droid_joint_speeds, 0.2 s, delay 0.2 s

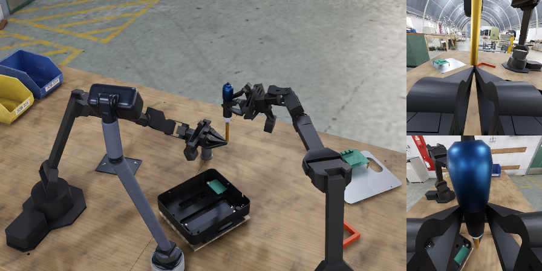R joints 36 18 68 66 62 105, 408 -15 344, -8 94 -33, 100 9 0, 29. L joints 39 28 98 115 56 47, 406 -7 182, 3 -100 -4, -100 -3 -1, 2. Camera -810 -521 1282, 70 34 -63, 42 -91 -2

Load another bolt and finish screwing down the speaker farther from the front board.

[0.00, 0.00, 0.00, 0.00, 0.00, 0.00, 0.63, 0.01, 0.00, -0.03, -0.02, -0.04, 0.03, 1.00]
